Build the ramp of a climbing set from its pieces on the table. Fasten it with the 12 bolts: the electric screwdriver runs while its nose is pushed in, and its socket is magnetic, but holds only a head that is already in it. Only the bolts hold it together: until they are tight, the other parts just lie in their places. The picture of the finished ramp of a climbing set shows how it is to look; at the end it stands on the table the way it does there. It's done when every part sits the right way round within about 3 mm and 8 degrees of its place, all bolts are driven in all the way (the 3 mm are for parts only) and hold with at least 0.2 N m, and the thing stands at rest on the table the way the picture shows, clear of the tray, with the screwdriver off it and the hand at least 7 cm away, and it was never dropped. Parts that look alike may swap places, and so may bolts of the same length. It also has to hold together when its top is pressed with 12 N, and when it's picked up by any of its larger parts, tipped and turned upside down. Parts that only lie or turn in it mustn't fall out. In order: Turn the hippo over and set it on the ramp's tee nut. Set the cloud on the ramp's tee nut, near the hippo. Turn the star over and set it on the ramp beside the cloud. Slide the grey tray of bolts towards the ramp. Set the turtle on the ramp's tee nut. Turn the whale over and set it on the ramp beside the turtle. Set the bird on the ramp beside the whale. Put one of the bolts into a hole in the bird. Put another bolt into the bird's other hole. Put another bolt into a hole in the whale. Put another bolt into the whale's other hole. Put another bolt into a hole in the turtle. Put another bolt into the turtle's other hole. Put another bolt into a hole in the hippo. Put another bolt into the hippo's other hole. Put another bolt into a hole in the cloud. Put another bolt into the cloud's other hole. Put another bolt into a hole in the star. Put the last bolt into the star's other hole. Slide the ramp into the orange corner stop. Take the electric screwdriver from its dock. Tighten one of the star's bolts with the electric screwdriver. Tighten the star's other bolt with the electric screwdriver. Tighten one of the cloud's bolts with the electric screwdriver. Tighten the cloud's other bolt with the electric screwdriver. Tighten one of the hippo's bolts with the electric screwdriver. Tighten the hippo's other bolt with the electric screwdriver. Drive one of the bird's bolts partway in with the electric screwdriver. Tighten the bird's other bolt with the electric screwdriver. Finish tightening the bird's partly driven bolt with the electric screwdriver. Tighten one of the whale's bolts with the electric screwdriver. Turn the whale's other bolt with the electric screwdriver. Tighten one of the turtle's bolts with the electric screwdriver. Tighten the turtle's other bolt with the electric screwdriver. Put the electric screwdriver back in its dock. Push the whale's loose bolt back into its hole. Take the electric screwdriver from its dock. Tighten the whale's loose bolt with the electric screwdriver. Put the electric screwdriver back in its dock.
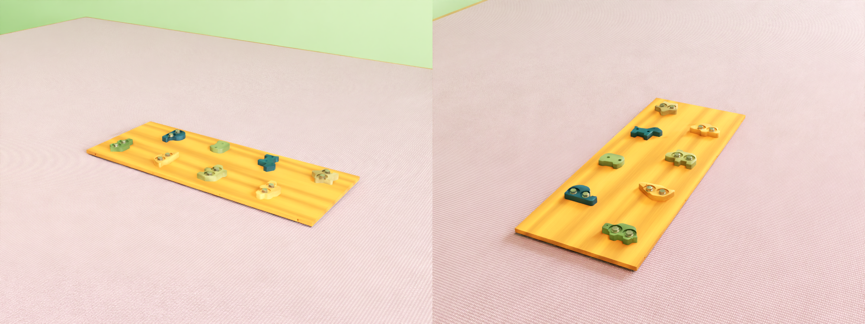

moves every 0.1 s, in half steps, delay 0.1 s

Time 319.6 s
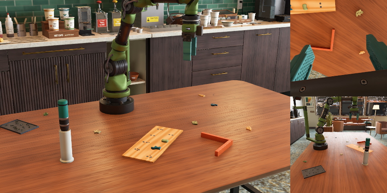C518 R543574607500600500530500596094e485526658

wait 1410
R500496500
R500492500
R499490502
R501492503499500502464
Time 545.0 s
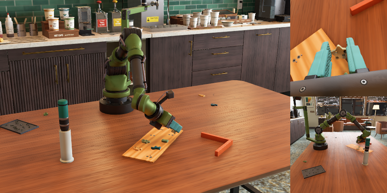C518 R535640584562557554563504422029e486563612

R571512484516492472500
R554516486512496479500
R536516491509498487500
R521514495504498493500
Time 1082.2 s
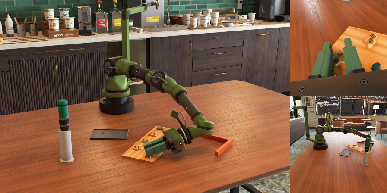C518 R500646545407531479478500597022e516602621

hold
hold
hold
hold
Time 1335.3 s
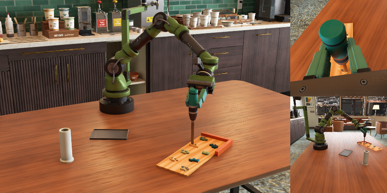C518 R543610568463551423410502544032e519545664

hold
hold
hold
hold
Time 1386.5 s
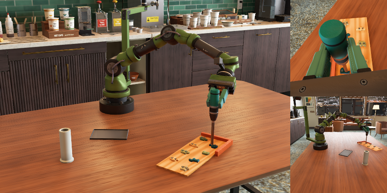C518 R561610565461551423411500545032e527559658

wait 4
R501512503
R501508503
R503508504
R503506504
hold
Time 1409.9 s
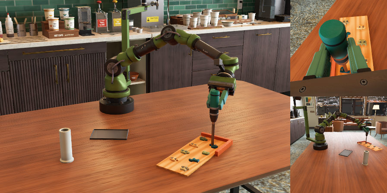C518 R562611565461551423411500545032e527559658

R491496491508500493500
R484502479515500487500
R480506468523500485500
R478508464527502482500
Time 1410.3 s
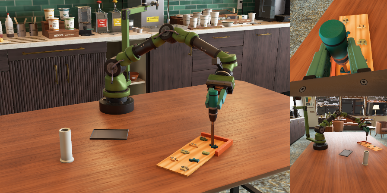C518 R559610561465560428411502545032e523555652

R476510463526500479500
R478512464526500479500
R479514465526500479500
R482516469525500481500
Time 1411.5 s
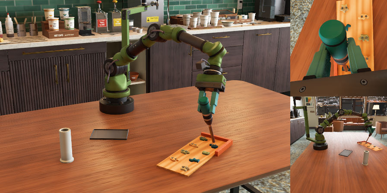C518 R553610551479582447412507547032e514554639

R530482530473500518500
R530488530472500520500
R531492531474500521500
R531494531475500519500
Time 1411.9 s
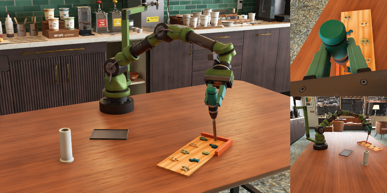C518 R559606557468566432411504545032e521556649

R526496529477500515500
R514498516487500509500
R503502504
hold
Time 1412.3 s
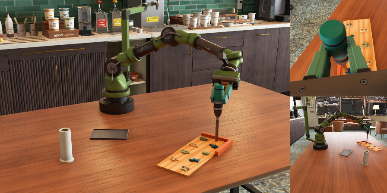C518 R565605563462551423411501545032e528561655

R498502499
hold
R500500500
hold
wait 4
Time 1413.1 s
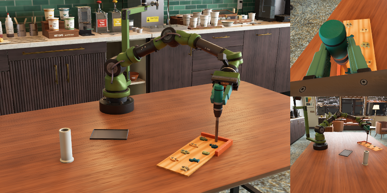C518 R565606563462552423411501545032e527561655

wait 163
R498500499
R496504496
R493508492
R494508490
R496508491498500499500
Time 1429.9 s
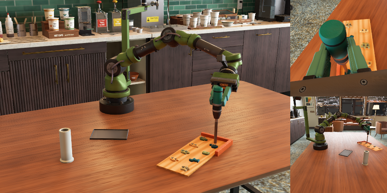C518 R563607561462552423411501545032e527561655

R496508494
R497506496
R498504499
hold
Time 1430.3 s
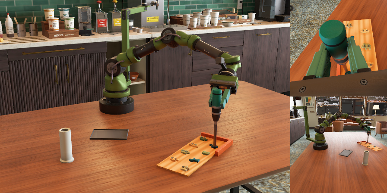C518 R563609560462551423411501545032e527561654

R503500504
hold
R503500504
R503498504
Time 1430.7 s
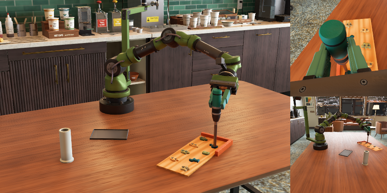C518 R563609561462551423411501545032e528561654

R503498504
hold
hold
R502498501
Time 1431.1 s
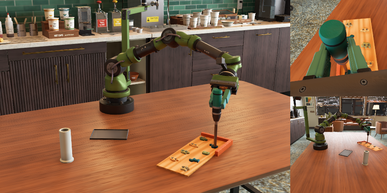C518 R563609561462551423411501545032e528562655

R500496500
R500494500
R501490503
R503488504
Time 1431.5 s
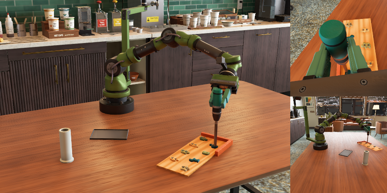C518 R563608561462551423411501545032e527561655

R504490504
R505494507
R504496506
R503496504
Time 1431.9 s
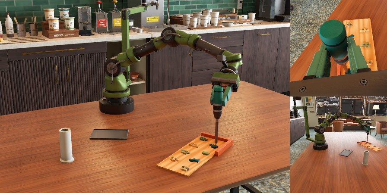C518 R564607563462551423411501545032e528561655

hold
hold
hold
hold
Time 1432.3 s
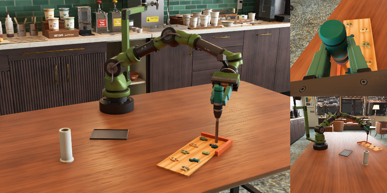C518 R565606563462551423411501545032e528561655

hold
hold
hold
hold
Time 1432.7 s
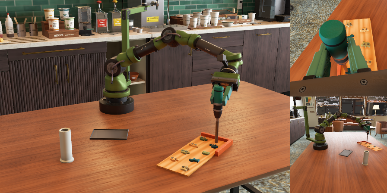C518 R565606563462551423411501545032e528561655

hold
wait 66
R499500502
R496502500
R496504498
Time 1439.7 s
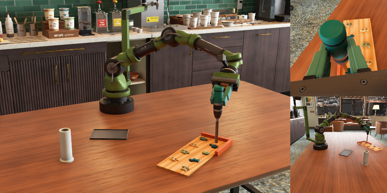C518 R564606563462551423411501545032e528561656

R498504499
R499506502
hold
R502504501
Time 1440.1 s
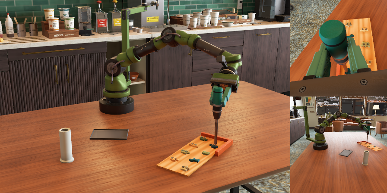C518 R564608563462551423411501545032e528561656

hold
R500502500
R497502501
hold
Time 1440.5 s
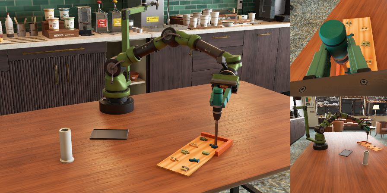C518 R564609563462551423411501545032e528561656

R500500500
hold
hold
hold
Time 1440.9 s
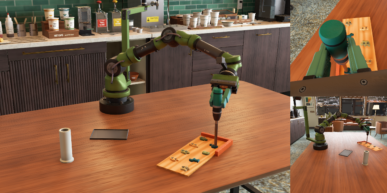C518 R564609563462551423411501545032e528561656

hold
hold
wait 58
R502500501
hold
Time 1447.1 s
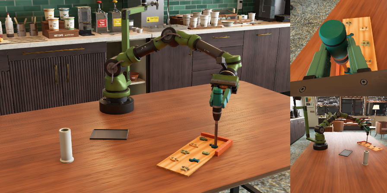C518 R564609563462551423411501545032e528561656

R501500503
R501498503
hold
hold
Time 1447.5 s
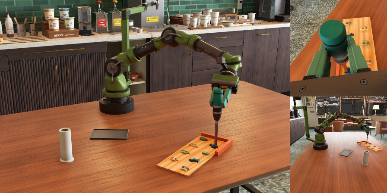C518 R564609563462551423411501545032e528561656

R502500501
hold
hold
hold
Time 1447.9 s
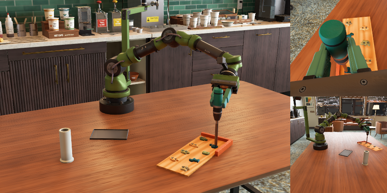C518 R564609563462551423411501545032e528561656

hold
hold
hold
hold
hold
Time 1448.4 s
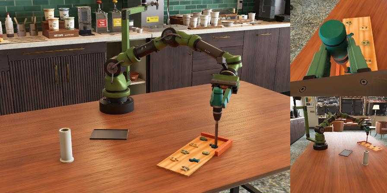C518 R564609563462551423411501545032e528561656

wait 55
R500500500
R500502500
R499504502
hold
R500506500
R500506500
hold
hold
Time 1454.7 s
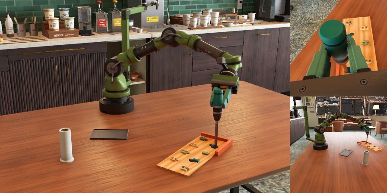C518 R564609563462551423411501545032e528561656

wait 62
R500508500
R501510503
R501512503
R501512503
hold
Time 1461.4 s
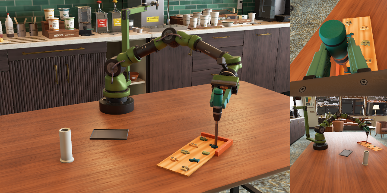C518 R564610563462550423411501545032e528562656

R499510502
hold
hold
hold
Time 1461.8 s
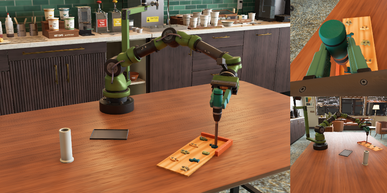C518 R564610563462550422411502545032e528561656

hold
hold
hold
hold
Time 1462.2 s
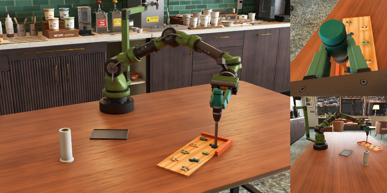C518 R564610564462551423411501545032e528561656

hold
hold
hold
R500506500
